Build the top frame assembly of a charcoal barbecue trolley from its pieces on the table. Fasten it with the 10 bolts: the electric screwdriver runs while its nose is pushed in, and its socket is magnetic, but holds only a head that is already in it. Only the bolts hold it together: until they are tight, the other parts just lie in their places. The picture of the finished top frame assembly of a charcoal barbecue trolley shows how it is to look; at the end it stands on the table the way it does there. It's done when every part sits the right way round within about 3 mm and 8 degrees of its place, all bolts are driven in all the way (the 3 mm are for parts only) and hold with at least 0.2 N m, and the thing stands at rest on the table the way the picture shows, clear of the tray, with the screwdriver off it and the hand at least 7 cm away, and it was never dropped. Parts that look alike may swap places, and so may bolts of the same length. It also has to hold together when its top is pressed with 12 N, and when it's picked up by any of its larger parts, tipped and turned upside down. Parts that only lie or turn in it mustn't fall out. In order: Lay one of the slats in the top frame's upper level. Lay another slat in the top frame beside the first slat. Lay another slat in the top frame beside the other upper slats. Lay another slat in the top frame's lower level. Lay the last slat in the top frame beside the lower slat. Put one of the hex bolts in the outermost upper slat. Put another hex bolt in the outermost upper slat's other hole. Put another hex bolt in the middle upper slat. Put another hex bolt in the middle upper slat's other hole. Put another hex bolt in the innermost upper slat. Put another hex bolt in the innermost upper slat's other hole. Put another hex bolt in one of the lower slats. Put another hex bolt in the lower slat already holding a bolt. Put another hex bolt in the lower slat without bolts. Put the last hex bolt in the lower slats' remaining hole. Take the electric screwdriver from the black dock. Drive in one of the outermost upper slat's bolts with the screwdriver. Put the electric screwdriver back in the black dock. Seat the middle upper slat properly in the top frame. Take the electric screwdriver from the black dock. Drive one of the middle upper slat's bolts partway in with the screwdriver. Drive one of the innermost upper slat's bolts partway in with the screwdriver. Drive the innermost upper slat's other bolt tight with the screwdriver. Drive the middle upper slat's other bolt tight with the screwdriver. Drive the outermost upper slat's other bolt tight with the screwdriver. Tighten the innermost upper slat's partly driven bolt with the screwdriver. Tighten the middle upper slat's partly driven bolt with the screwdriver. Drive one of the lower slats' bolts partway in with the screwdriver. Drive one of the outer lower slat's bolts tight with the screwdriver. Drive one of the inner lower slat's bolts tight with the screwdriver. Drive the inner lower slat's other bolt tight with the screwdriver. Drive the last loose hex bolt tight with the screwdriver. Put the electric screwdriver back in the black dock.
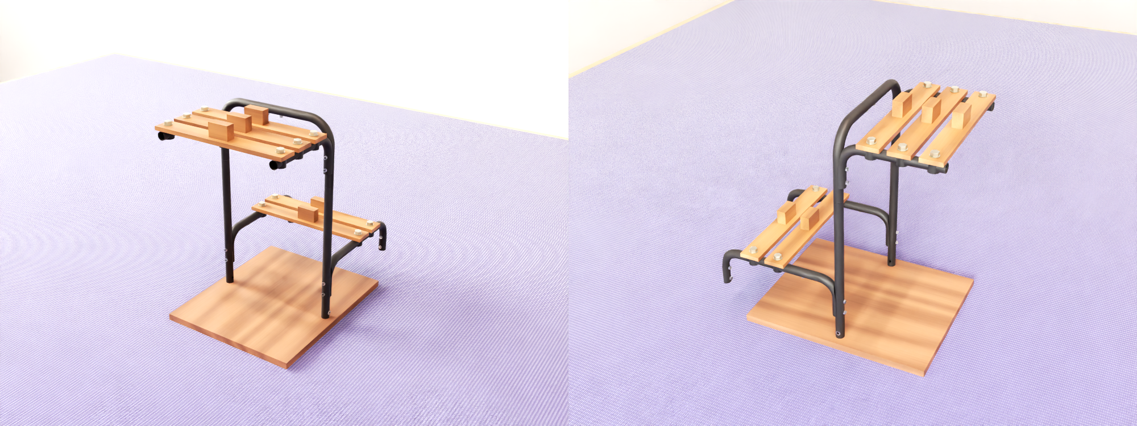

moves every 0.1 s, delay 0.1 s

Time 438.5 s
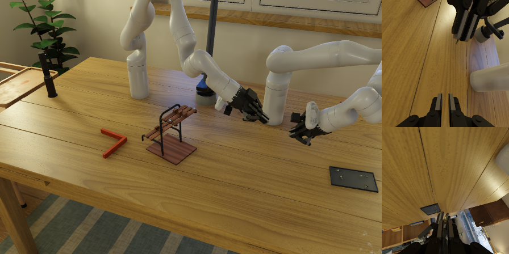C534 R566663503573568491533477591006e474557557 L593670497462571559516442580010e674596507

R470492506478474516500 L510504492508474476497
R469493505479473516500 L510503491508472477500
R470493506481472515500 L511503491507472477500
R470493506482471515500 L510503491506472478500e479468504
R470493506483470514500 L509503492506472479500
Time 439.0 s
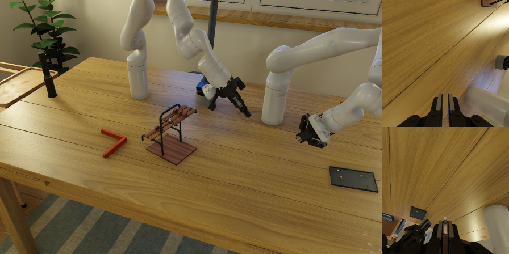C534 R551658506556583493486518597006e473549566 L597673491467578553451438561008e664577508

R471492506485469514500 L510503492506471480500
R471492506487469514500 L510503492505471480500
R471492506488469513500 L511503492505471480500e478476502
R472493506489468512500 L509503492505471482500
R472493505491468512500 L509503492504472483500
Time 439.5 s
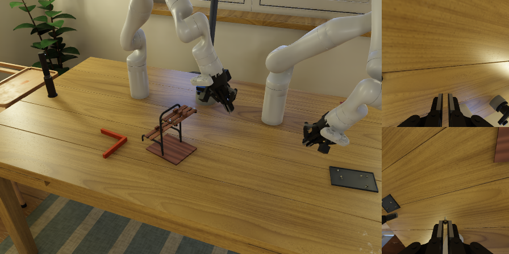C534 R537654509540592496437531571006e470545571 L602675486470584545412458521008e653563510

R471493504493468512500 L510503493504472483500e479482501
R471492504494468511500 L510503492504471483500
R472492505495468511500 L509503492504470484500
R473493505496468510500 L509503492503471485500
R473493505498468510500 L509503492502471486500e480487500
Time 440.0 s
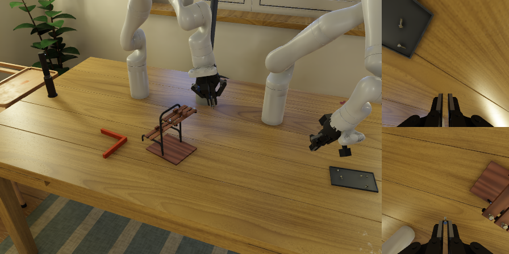C534 R521650513520598501403519512006e468544572 L608678480475590537408490461008e643555510

R473493505500468509500e493501494 L509503492502471486500
R473492505501468509500e486502488 L509503492502471486500
R473492504502468509500e481504485 L509502493502471487500
R474492505503469508500e481505483 L509503493502470488500
R475493505504471507500e482506484 L510503492501470488500
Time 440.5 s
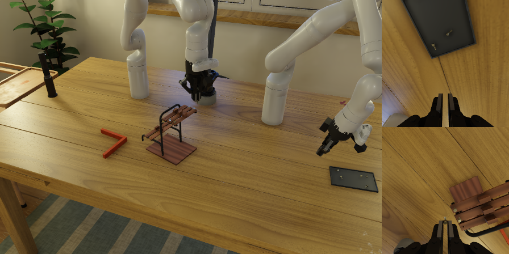C534 R506645516501600508411504455006e462544568 L615680475480594528443513419008e633550509

R478497504504475506500 L509503493501470488500
R483503504504481505500 L509502493501470489500
R488508504503487504500 L509503493501470490500
R492511503502493502500 L509503492500469490500
R496511501 L509503493500469490500e483495498
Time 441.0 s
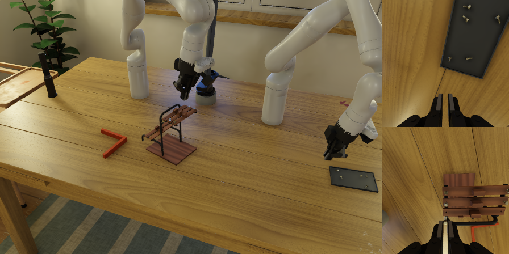C534 R496646519489599512432501427006e457546563 L621682472485597521494521402008e625547509

R498509501 L509503492499469491500
L509503492499469492500
L508502493499469492500
R500500500 L508502494499472493500e485497497
L508502494498474494500
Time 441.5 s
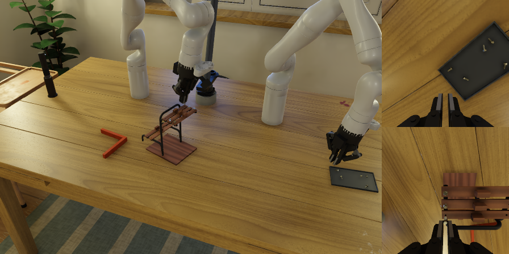C534 R495649519488599512434501425006e457546562 L627683470491599513552516416008e618545508

L507502494498475494500
L507502494498475495500
L506503494498476496500
L507503494498476496500
L507503494498475496500
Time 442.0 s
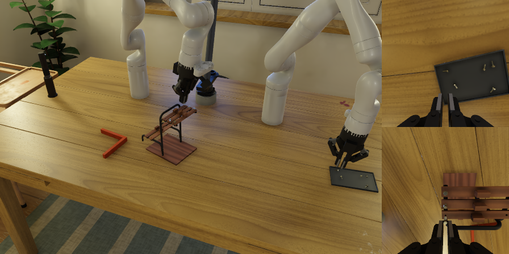C534 R495649519488599512434501425006e457546563 L632684468496600506589506454008e615544507

L508503494497475496500
L507502494497475497500
L506506494497477498500
L506514496498481498500
L504520498499488499500
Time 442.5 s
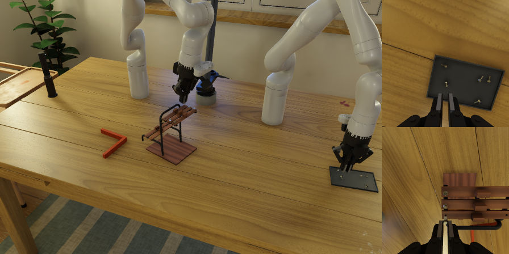C534 R495649519488599512434501425006e457546563 L635687466500600501600500497008e616544507

L502518499499494499500
L500511499
L499505500
hold
hold
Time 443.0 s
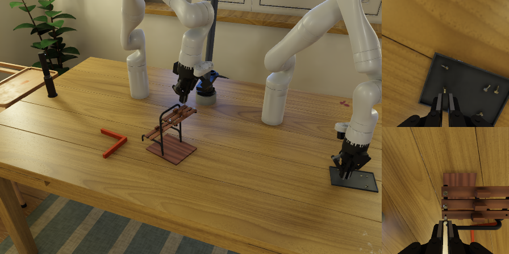C534 R495649519488599512434501425006e457546563 L635693466501600500600499506008e618548503

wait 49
R500501500 L500501500500501500500
R500502500 L499503499500502500500
R500503501 L499505499500502500500
L499506499
L500506500
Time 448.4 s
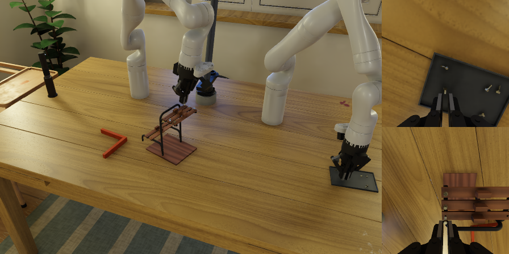C534 R495650519488599512434501425006e457546562 L635694466501600500600499504008e619549502

L500506501
L500504500
hold
hold
hold
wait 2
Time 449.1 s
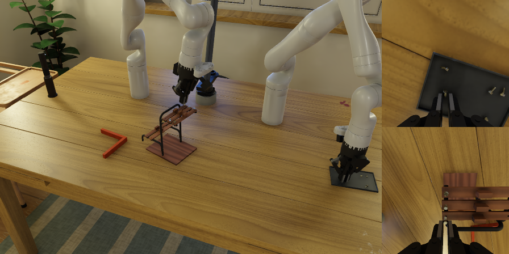C534 R495650519488599512434501425006e457546562 L635696466501600500600499503008e619550501

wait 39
L500501500500501500495
R500500499500500501500
R500500499500500502500
L500501500500499500494
L500498500
hold
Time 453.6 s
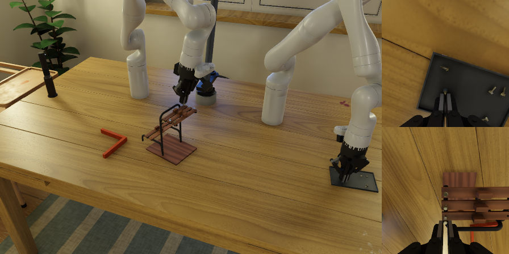C534 R495650519487598512434500425006e458547562 L635696466501600500600499503002e619550501

L500501500
L500503500
hold
hold
hold
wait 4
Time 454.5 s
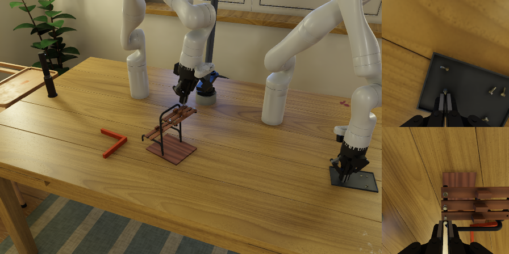C534 R495650519487598512434500425006e458547562 L635696466501600500600499503002e619550500

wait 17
R500502500
R500504500
hold
hold
hold
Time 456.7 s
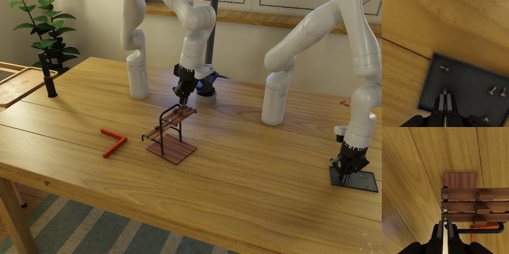C534 R495651519487598512434500425006e458547562 L635696466501600500600499503002e619550501

R500500500
hold
hold
hold
hold
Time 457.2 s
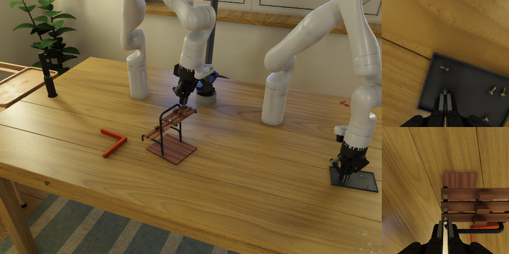C534 R495651519487598512434500425006e458547562 L635696466501600500600499503002e619550500

hold
hold
hold
hold
hold
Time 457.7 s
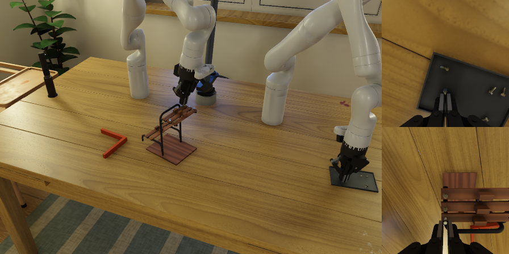C534 R495651519487598512434500425006e458547562 L635696466501600500600499503002e619550500

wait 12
R500501500499500499500
R499502500499500498500
hold
hold
hold
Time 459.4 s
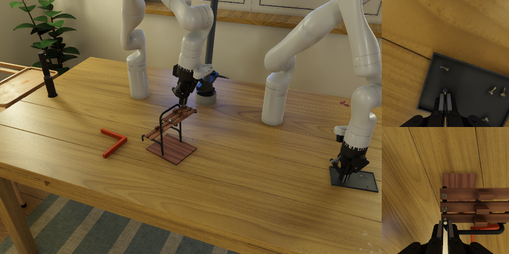C534 R495652519489599511434501425006e457546562 L635696466501600500600499503002e619550501

hold
hold
hold
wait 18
R500501500500500499500
R501502500500500498500
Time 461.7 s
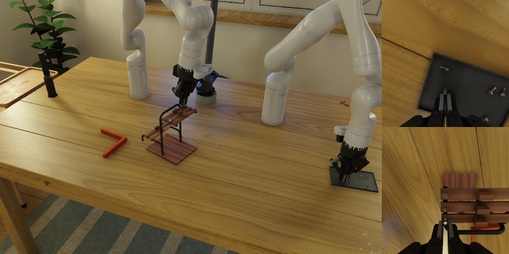C534 R495652519488599511434501425006e457546562 L635696466501600500600499503002e619550501

hold
hold
R500501500
hold
hold
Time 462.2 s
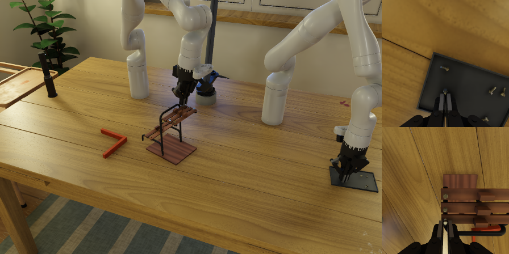C534 R495652519490599511434502425006e456546563 L635696466501600500600499503002e619550500

hold
hold
hold
hold
hold
